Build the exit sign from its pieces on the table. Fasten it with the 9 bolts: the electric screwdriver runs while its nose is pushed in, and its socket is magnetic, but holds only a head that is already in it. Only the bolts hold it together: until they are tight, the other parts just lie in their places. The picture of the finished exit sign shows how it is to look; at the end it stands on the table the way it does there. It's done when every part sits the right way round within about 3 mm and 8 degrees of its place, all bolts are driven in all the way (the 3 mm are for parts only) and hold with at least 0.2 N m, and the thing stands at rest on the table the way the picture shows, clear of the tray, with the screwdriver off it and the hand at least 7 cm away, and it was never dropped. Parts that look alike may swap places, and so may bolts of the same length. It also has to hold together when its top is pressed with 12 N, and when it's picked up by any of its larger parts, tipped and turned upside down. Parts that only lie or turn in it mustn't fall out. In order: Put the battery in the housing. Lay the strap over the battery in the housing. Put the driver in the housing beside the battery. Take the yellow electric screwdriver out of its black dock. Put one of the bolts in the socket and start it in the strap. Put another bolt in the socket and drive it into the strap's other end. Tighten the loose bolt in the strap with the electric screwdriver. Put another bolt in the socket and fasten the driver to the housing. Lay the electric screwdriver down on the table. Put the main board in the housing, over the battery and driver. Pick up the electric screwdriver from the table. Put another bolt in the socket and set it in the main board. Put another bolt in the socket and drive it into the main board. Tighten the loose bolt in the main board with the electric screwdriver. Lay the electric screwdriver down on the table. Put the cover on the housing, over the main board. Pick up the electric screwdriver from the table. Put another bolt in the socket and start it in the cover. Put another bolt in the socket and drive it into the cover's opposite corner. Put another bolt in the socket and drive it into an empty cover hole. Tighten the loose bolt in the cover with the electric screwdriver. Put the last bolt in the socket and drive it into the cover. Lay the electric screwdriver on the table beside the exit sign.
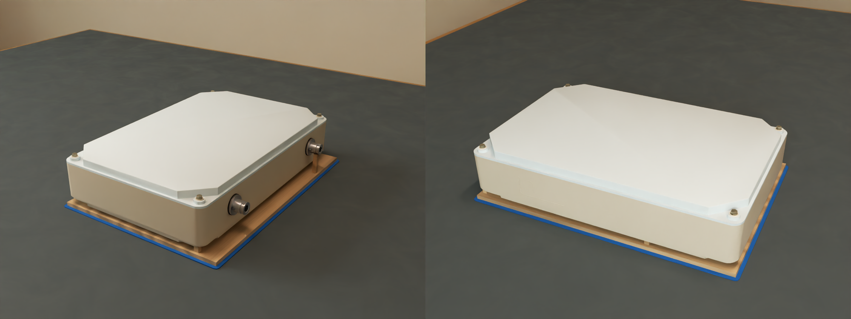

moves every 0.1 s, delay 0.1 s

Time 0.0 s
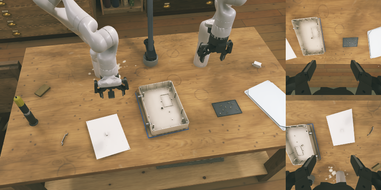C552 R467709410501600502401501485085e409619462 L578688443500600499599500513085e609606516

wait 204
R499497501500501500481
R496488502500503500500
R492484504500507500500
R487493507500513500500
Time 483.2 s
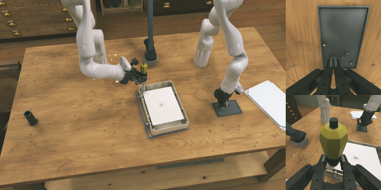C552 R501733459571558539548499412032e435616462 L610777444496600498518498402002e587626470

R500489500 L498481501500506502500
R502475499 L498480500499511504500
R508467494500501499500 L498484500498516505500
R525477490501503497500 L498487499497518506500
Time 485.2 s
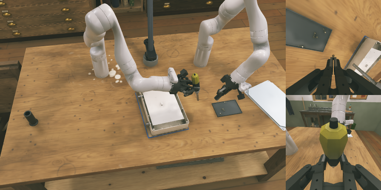C552 R567728438591535521524497403032e461633442 L603757443458591494424461447002e618617486

R500502499 L493497499491516505500
L492498499491516505500
L490498499490516506500
L490499498490515506500
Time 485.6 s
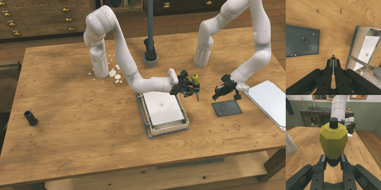C552 R567729438591535521523497403032e461634442 L600756442450586493418450473002e624619486

L490499498490515505500e513506497
L490499499489515505500
L491500500488514505500
L491501500488514505500
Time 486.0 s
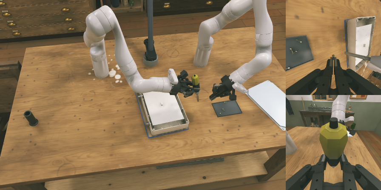C552 R567729438591535521523497403032e461634442 L595756441442581493418442500002e630621485

L492501500488514505500
L492502500488514505500
L493503500488514505500
L493503499487513504500
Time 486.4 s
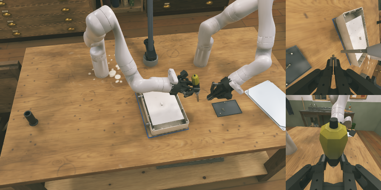C552 R567729438591535521523497403032e461634442 L592757440435576492425439528002e638625485

L493503499487513504500
L493503500487513505500
L494503500486512505500
L494504500486512505500
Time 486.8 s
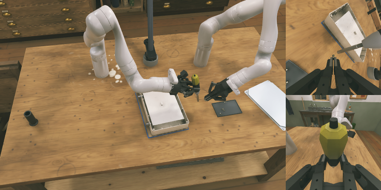C552 R567729438591535521523497403032e461634442 L588758440429570491437443553002e647630484

L494505501486512504500
L495506500485511504500
L495506499485511504500
L495506499485511504500
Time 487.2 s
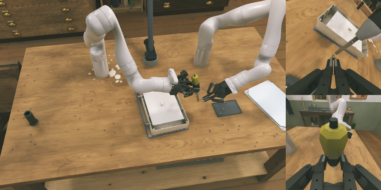C552 R567729438591535521523497403032e461634442 L586760440423563490452453574002e658638484

L496506499485510504500
L497507500485510505500e524526500
L497508501484510505500
L497508500484510504500
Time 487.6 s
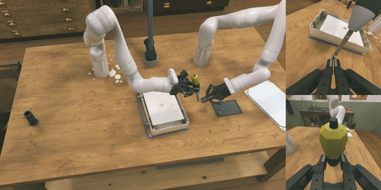C552 R567729438591535521523497403032e461634442 L584762439418556489467469589002e668648484

L497509500484509504500
L498508499486508503500
L499507500488506503500
L498504500491504502500
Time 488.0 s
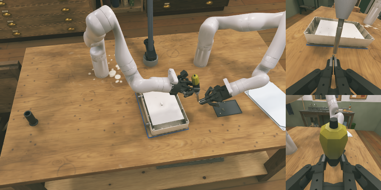C552 R567729438591535521523497403032e461634442 L582765439413549489481490598002e678661485

L499503501494503501500
L500500500497502501500
L500500500498501501500
hold
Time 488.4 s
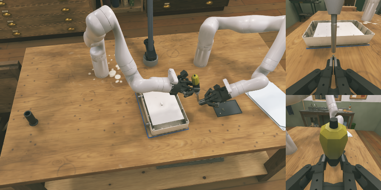C552 R567729438591535521523497403032e461634442 L582766439412545489487499599002e681666486

hold
hold
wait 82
R501501500
R503503500
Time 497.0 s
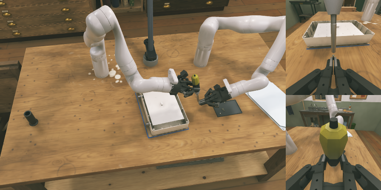C552 R567729438591535521523497403032e461634442 L582767439411545488487500599002e682667486

R504505500
R503505500
R503503500
R502500501
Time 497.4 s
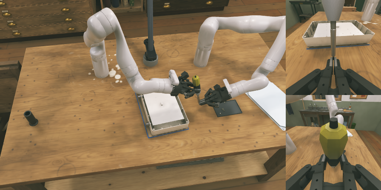C552 R568732438591535521523497403032e462636440 L582767439411545488487500599002e682667486

R500500501
R498501500
hold
R501500500
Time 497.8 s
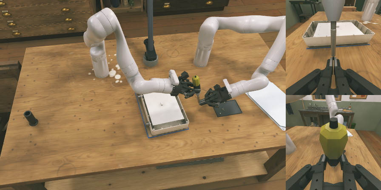C552 R568732438592534521523497403032e463636440 L582767439412545488487500599002e682667486

R501499500
R498500499
R498500498
R501500498
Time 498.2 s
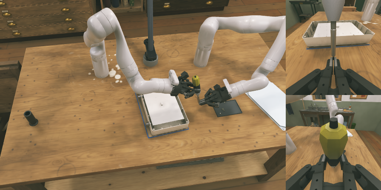C552 R568732438592534521523497403032e462636440 L582767439412545488487500599002e681667486

hold
R499500499
hold
hold
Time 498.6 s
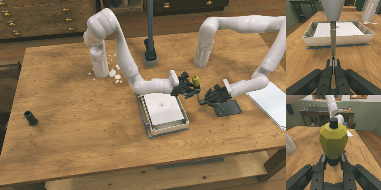C552 R568732438592534521524498403032e462636440 L582767439412545488487500599002e681667486

R501500499
hold
hold
hold
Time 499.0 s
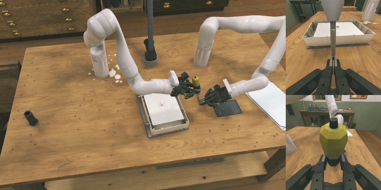C552 R568732438591534522524498403032e462636440 L582767439412545488487500599002e682667486

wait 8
R501503500
R502505501
R502506501
R502505501
hold
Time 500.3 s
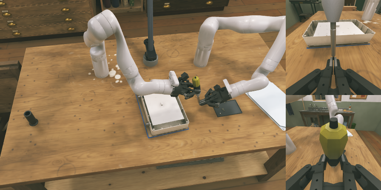C552 R569733438592534521523498403032e463637439 L582767439412546488487500599002e681667486

hold
R500499501
R499497501
R499497501499500500500
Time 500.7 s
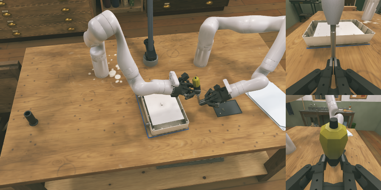C552 R569733438591534521523498403032e463637439 L582767439412545488487500599002e681667486

R499499500
hold
hold
hold
hold
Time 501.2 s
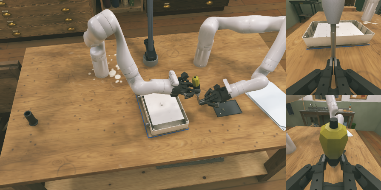C552 R568733438592534521524497403032e463637439 L582767439411545488487500599002e681667486

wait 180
L500500500500500500514
L500500500500500500507
hold
hold
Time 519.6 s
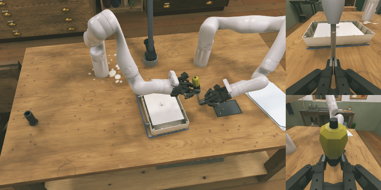C552 R568733438592534521523497403032e463637439 L582767439411545488487500599009e682667486

R501498501 L500500500500500500540
R499493500500500500500 L505498502500501499540
R496484499 L513494504500503498540
R489479489499504503500 L518493505500507495533
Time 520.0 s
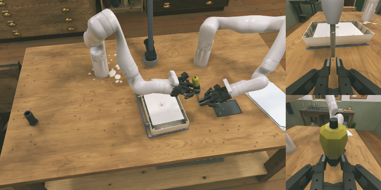C552 R568732438591535521523497403032e463636440 L582766440412545489488500599023e681666486

R482482475499508508500 L517495506501512491500
R476487464500511511500 L513498506501515489500
R475491461500512512500 L511500506500516489500
R478495465500511512500 L510501507499516489500
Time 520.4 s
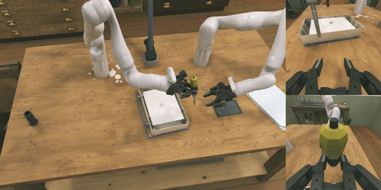C552 R561725429589544512514498401032e457626450 L589764442417555501502500600056e673655484

R482498469500510510500 L511500506499516489500
R488503479500507507500 L512500505498516488500
R493508490499504504500 L511500505498516488500
R498509497 L510500505497516489500
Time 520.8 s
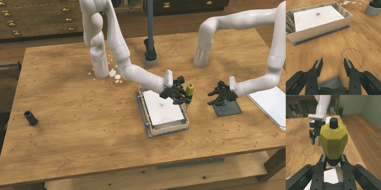C552 R553724416582557500500500400032e455621457 L594764445429568517524501597056e662647478

R499508499500501500500 L510500505496516489500e472484490
R499505500 L511501505496516489500
R500503501 L510500506495516490500
L511500506494516490500
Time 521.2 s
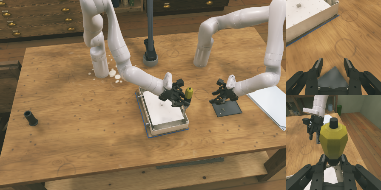C552 R552728416582557498498499400032e455622456 L599765447445579528546500589056e651640475

L511499505494516490500
R500499501 L511499504494516490500
L511500505493515491500
L510500505492515492500
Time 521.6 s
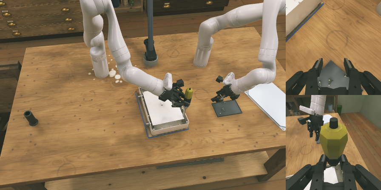C552 R553728416582557498498499400032e456622455 L603765449464588531565500576056e643634476

L510499504492515492500
L510499504492516492500
L511500506491516492500
L512500506490515493500
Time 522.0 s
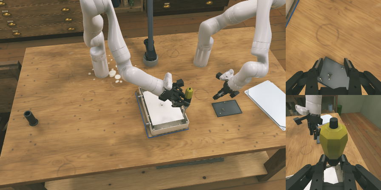C552 R553728416582557498498499400032e456622455 L608765452481595526581500559056e637628479

L511499505490515494500
L511499504490515495500
L511499504490515495500
L511501504489515496500
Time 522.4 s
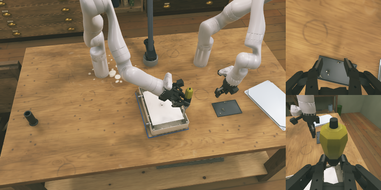C552 R553728416582557498498499400032e455622455 L613765454494599515592500540056e632621486

L511503504489515497500
L509507504492512497500
L506512503495506498500
L502511501498502499500
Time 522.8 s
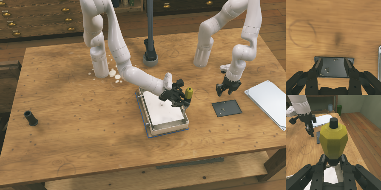C552 R553728416582557498498499400032e455622455 L617767456500600501598499520056e630618492

L501506501
hold
L500500501500500500500
hold
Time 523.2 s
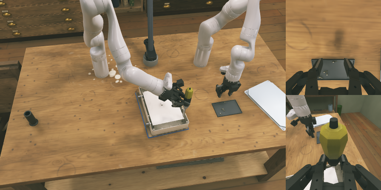C552 R553728416582557498498499400032e456622455 L618770456501600499598499518056e630619490

hold
hold
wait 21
R500500500 L500504500
R500503500 L501512501
